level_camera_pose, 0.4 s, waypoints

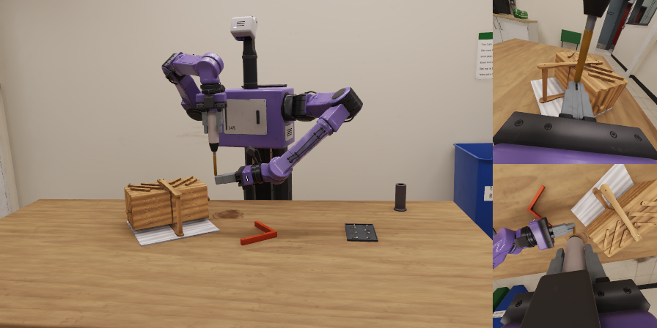R -121 211 1522, 0 100 0, -99 0 15, 35. L -110 386 1521, -98 15 14, 14 0 99, 2. Base. Camera 1324, -1 21 98, 100 4 0
R470553630500600500401500515035 L472597630402515514514500599002 B500500500

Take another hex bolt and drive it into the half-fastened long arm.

R470554631500600500401500515001 L472596630402515514514500599000
